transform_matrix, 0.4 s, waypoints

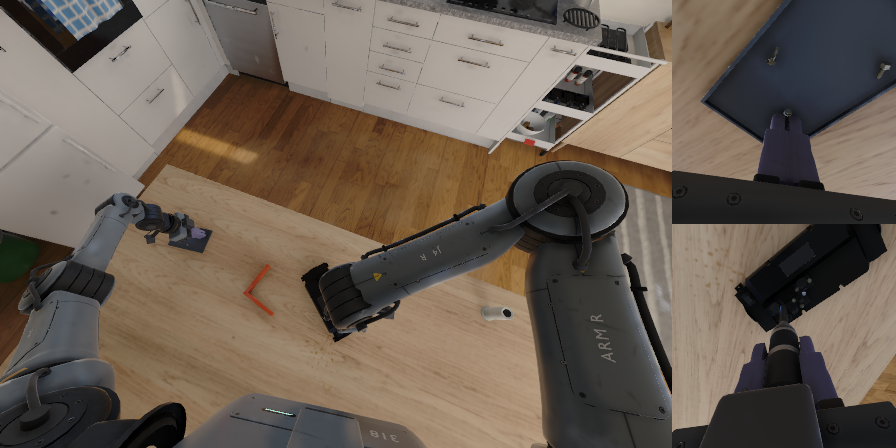R 231 -12 214, -2 -1 -100, 96 26 -2, 30. L 414 596 18, 11 -18 -98, 85 53 0, 2. Base. Head 10 68. Camera 216 10 861, 37 7 -93, 18 -98 0
right matrix: -0.264 0.964 -0.020 0.231 0.965 0.264 -0.007 -0.012 -0.001 -0.021 -1.000 0.214; gripper: 0.030
left matrix: -0.519 0.847 0.110 0.414 0.827 0.531 -0.184 0.596 -0.214 -0.004 -0.977 0.018; gripper: 0.002
base: 0.000 0.000 0.000
head: 0.176 1.185

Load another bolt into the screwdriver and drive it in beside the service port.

right matrix: -0.264 0.964 -0.021 0.231 0.965 0.264 -0.007 -0.012 -0.001 -0.022 -1.000 0.215; gripper: 0.001
left matrix: -0.485 0.867 0.113 0.411 0.846 0.498 -0.192 0.587 -0.223 0.003 -0.975 0.038; gripper: 0.003
head: 0.179 1.186
